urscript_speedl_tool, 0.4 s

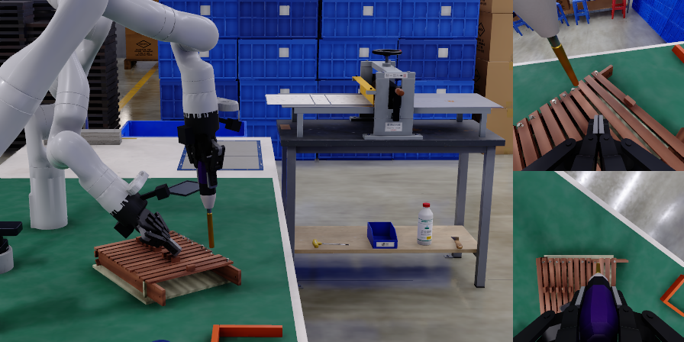R -108 430 1674, 7 100 4, 59 -1 -81, 34. L -188 582 1641, 71 70 1, -7 9 -99, 0. Camera 669, 0 24 97, 100 0 0

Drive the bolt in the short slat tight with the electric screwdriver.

speedl(in_tool([0.000, 0.000, 0.000, 0.00, 0.00, 0.00]), a=5) # right
rq_move(184) # right
speedl(in_tool([0.000, 0.000, 0.000, 0.00, 0.00, 0.00]), a=5) # left
rq_move(254) # left
